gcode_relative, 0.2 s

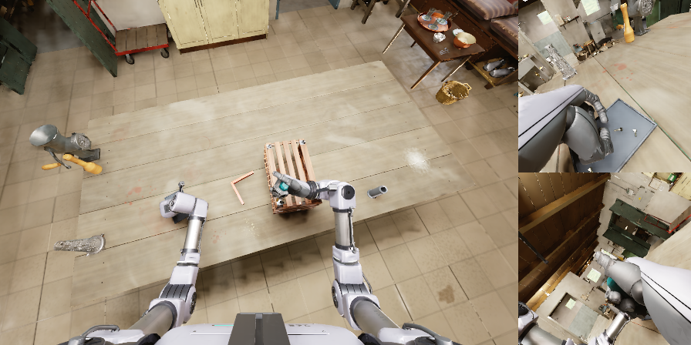R 333 -37 343, -64 74 19, 77 64 8, 0, tips 68 94 79, 21 32 69, 5 29 62, -10 28 60, -27 39 71. L 376 407 24, 20 5 -98, 23 -97 0, 1, tips 16 -35 109, 22 -57 109, 5 -44 74, -11 -40 66, -27 -38 60. Base. Head 0 69. Camera 216 0 869, 36 0 -93, 0 -100 0

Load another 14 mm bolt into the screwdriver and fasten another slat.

T1 G91 G1 X15.1 Y-1.0 Z1.2 A0.3 B4.9 C0.0 S0.4
T2 G91 G1 X0.0 Y0.0 Z0.0 A0.0 B0.0 C0.0 S1.1
